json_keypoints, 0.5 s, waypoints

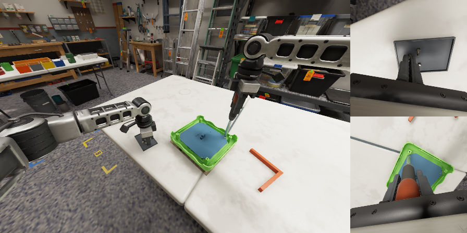R 483 -284 214, 0 0 -100, -97 25 0, 35. L 515 82 15, 0 0 -100, 97 23 0, 3. Base. Head -6 38. Camera 126 -9 470, 78 -8 -62, -10 -99 0
{"right": {"points": [482.6, -283.3, 334.3, 509.1, -290.6, 214.3, 456.3, -276.8, 214.2]}, "left": {"points": [514.6, 82.2, 135.0, 526.1, 85.1, 15.0, 503.7, 79.9, 15.0]}, "base": [0.0, 0.0, 0.000], "head": [-0.104, 0.664]}

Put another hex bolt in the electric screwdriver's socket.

{"right": {"points": [478.5, -290.5, 352.2, 488.6, -293.5, 232.3, 468.8, -288.4, 232.2]}, "left": {"points": [514.8, 82.4, 133.0, 526.8, 85.4, 13.1, 503.4, 80.0, 13.0]}, "base": [-0.1, 0.0, 0.000], "head": [-0.105, 0.664]}
